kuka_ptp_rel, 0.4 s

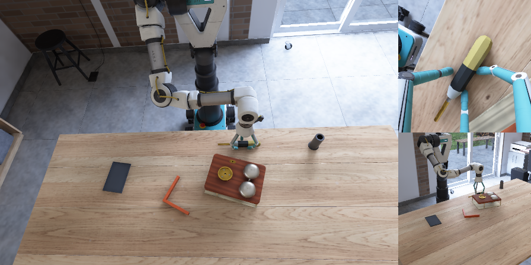R joints 48 0 -79 92 47 -100 84, 437 177 775, 1 0 -100, 100 1 1, 50, tips 0 -32 199, 27 16 199, -27 16 199. Torso joints 397. Base. Camera 951 65 1808, -49 -9 -86, -2 100 -9

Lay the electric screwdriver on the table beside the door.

PTP_REL {A1 0.40, A2 -0.01, A3 0.56, A4 0.84, A5 0.47, A6 -1.03, A7 0.31}
GRIP(61.7)
SET_thumb({thumb_x 0.0, thumb_y -5.2, thumb_z -0.2})
SET_index({index_x 4.3, index_y 2.7, index_z 0.0})
SET_middle({middle_x -4.8, middle_y 2.8, middle_z 0.1})
